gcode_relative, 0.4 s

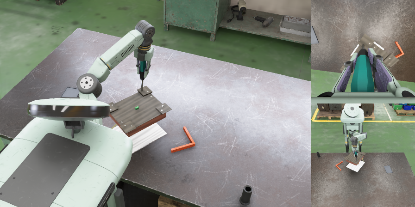R 800 60 332, -2 8 -100, 7 -99 -9, 27. Base. Camera -470 -560 1448, 67 29 -69, 39 -92 -1

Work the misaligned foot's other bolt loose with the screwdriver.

G91 G1 X0.0 Y0.0 Z0.0 A0.0 B0.0 C0.0 S0.3
